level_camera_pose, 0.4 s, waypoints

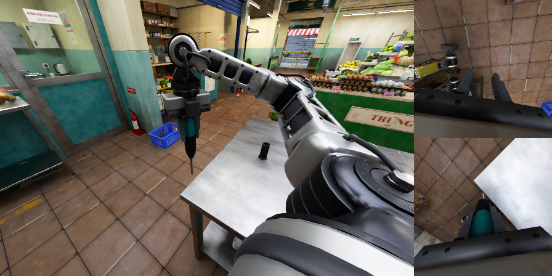R -51 217 351, 0 100 1, 89 0 45, 32. L -436 365 -28, 0 100 0, -60 0 80, 40. Base. Head -47 33. Camera 1295, 0 54 84, 100 0 0
R487554338500600501589500545032 L391591243500600500440500580040 B500500500 E500500

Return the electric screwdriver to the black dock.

R486554338500600501588500547000 L391591241500600500439501579040 B566498472 E501500
